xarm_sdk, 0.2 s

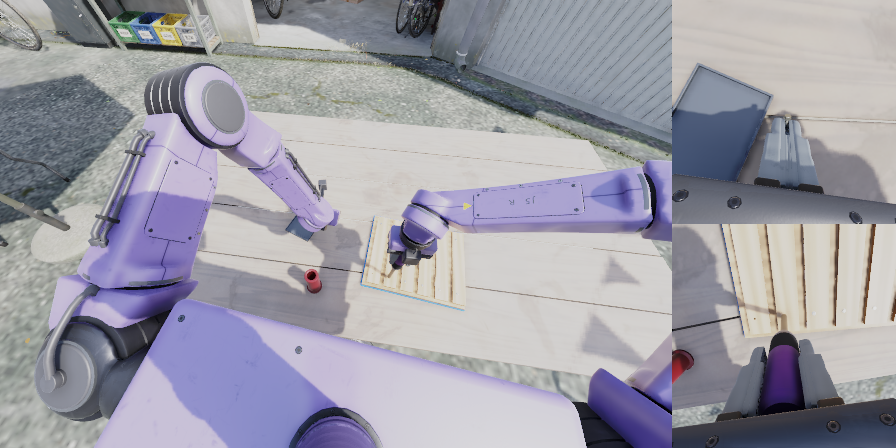R 359 -97 930, 0 -1 -100, 7 -100 1, 30. L 519 134 807, 53 -1 -85, -4 -100 -1, 2. Base. Camera 115 15 1468, 49 11 -86, 22 -97 0
right.set_servo_cartesian([358.8, -97.2, 929.7, 179.7, 0.1, 4.1])
right.set_gripper_position(274)
left.set_servo_cartesian([519.1, 134.0, 807.5, -179.6, -32.1, -2.4])
left.set_gripper_position(16)
base.move(0.0, 0.0, 0.0)

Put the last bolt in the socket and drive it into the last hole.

right.set_servo_cartesian([358.9, -97.5, 925.4, 179.9, 0.1, 4.0])
right.set_gripper_position(188)
left.set_servo_cartesian([512.0, 103.9, 814.6, -179.9, -46.7, -18.3])
left.set_gripper_position(0)
base.move(0.0, 0.1, 0.0)
